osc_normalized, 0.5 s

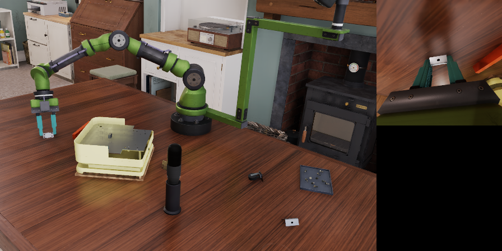R 459 -311 778, 16 31 -94, -89 46 0, 36. Camera 1057 870 1362, -70 -59 -40, -66 75 5

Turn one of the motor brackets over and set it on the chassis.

[-0.005, -0.010, 0.170, -0.189, 0.094, 0.000, 0.45]
